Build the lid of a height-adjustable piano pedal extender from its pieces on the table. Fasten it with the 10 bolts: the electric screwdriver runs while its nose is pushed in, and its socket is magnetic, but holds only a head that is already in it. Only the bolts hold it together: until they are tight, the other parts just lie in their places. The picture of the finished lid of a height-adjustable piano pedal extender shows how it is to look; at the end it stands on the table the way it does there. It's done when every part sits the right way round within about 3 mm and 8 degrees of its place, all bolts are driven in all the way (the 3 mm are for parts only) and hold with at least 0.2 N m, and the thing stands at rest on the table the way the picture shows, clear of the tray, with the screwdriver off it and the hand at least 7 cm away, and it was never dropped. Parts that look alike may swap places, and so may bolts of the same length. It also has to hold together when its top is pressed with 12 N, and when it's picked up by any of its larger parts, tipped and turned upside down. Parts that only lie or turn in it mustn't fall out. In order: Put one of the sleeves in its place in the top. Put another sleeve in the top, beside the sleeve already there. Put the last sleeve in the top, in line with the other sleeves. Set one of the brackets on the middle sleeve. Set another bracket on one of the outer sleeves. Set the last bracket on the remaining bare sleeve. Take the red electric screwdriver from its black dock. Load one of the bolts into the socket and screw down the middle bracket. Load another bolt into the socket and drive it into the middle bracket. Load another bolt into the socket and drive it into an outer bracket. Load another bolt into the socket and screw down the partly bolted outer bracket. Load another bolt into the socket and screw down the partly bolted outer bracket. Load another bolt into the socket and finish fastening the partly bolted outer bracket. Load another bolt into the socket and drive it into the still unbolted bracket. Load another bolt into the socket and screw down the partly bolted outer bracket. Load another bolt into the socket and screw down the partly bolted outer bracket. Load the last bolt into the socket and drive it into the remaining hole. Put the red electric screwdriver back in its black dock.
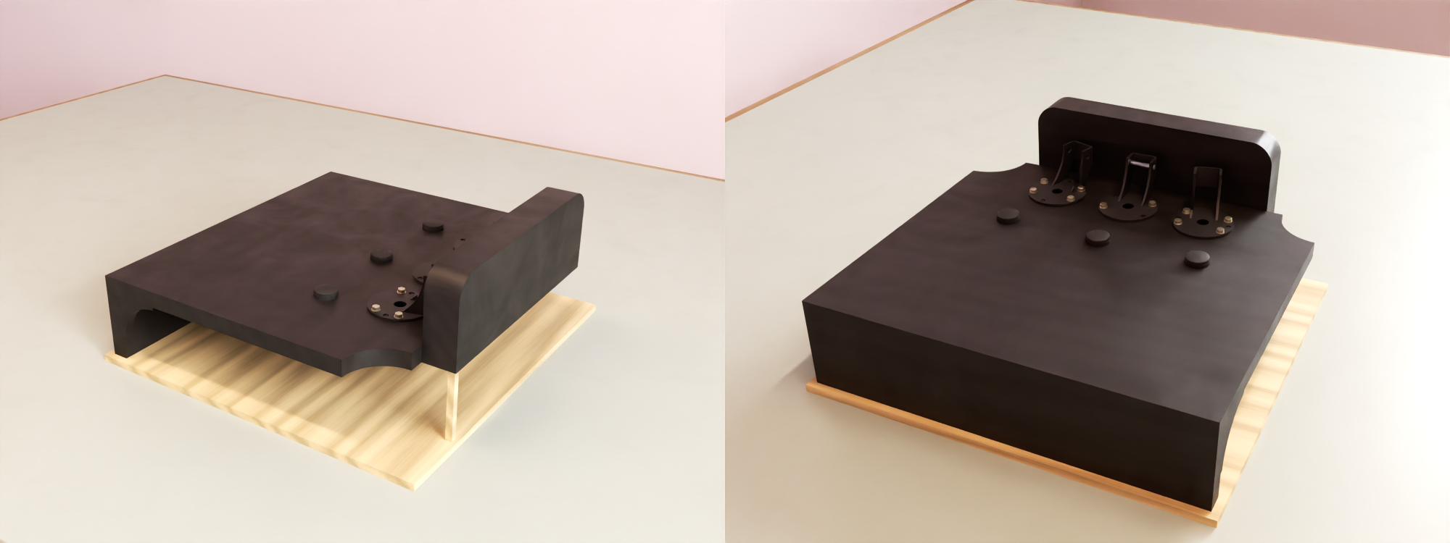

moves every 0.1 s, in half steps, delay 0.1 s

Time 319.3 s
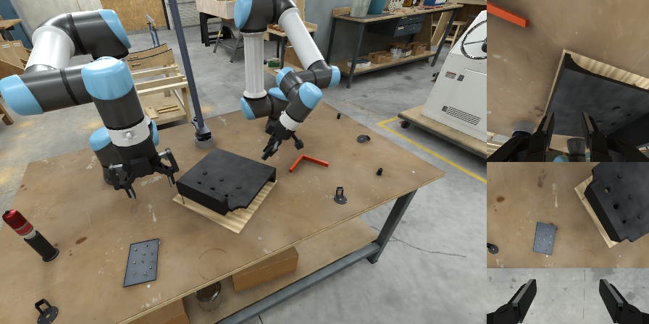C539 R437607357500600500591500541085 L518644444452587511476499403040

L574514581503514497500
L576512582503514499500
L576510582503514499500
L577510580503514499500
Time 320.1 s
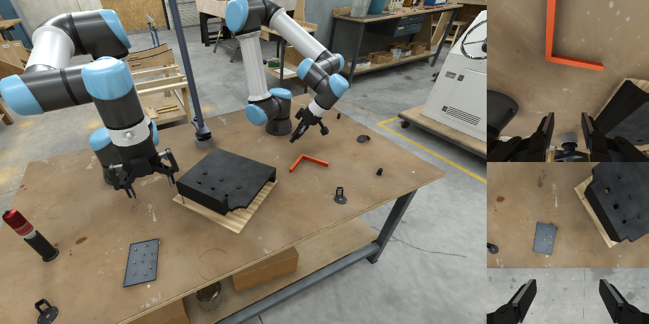C539 R437607357500600500591500541085 L551648478455587519459499409040

L583510582503514497500
L577510584503514497500
L576510582503514499500
L578506583503514499500
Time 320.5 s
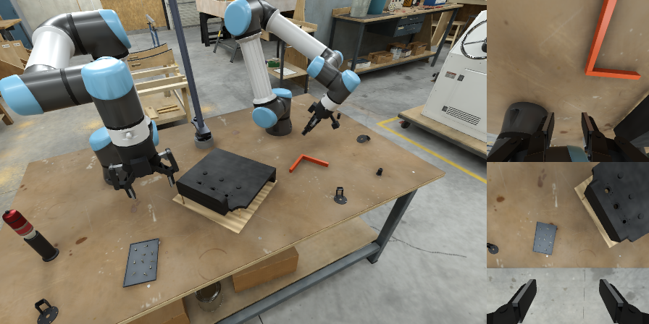C539 R437607357500600500591500541085 L568651495457587523450498413040

L578506583503514497500
L580510583503514497500
L581512581503514499500
L581510581503514499500
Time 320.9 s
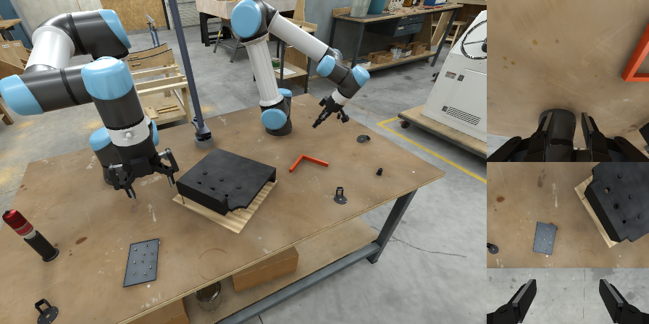C539 R437607357500600500591500541085 L585653513459588526443498418040

L579510579503514497500
L582510577503512497500
L580510577503512499500
L576508576503514499500
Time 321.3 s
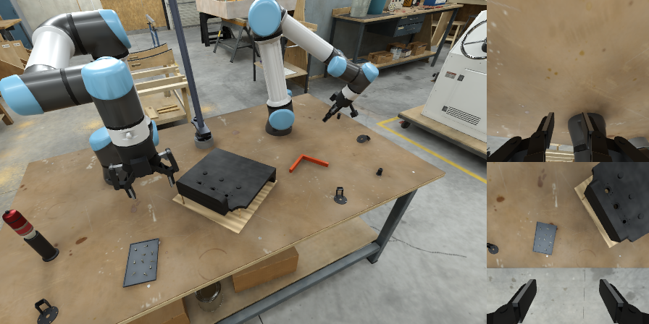C539 R437607357500600500591500541085 L602655529462588529436498423040

L576508576503514497500
L579510579501514496500
L579510581501514498500
L575504579503512499500
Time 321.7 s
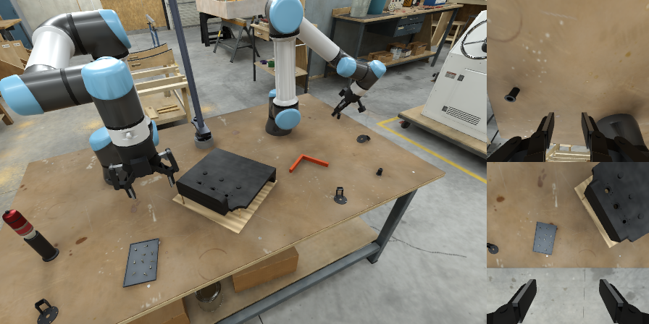C539 R437607357500600500591500541085 L619657546465588532429498430040

L570504574503512499500
L568510569501512498500
L555512556501510496500
L539510540
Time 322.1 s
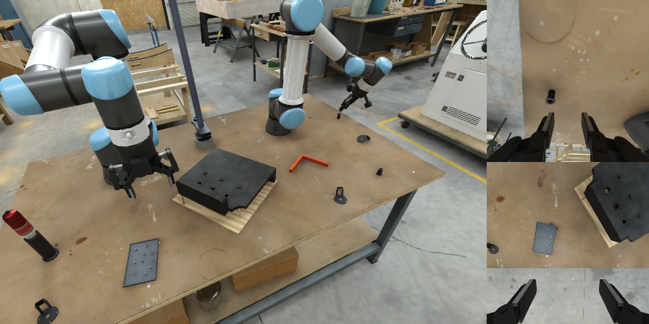C539 R437607357500600500591500541085 L632658560468588535424498435040

L525506525503504499500
L511504510
hold
L502500501
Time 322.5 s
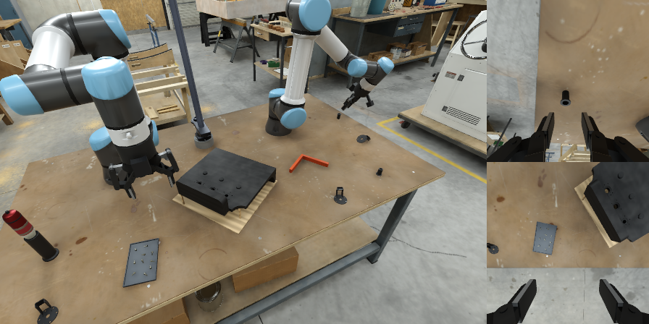C539 R437607357500600500591500541085 L635659563469588536423499436040

hold
hold
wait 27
L497506503
L492518512
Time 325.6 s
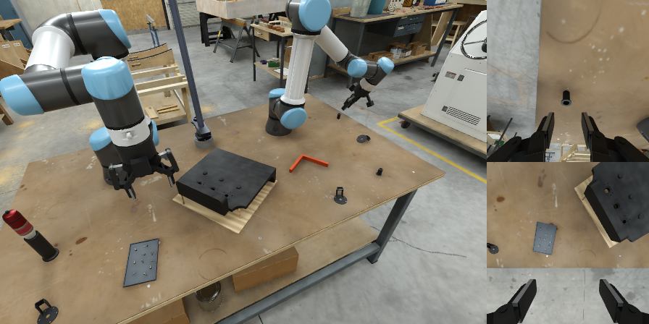C539 R437607357500600500591500541085 L635660564469588536423499437040

L487532519
L484542522
L485540520
L489528515
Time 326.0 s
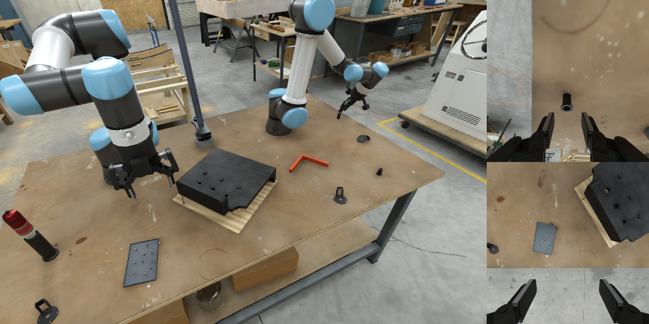C539 R437607357500600500591500541085 L632667568469588536423499436040

L492518510
L495514509
L496510505
hold
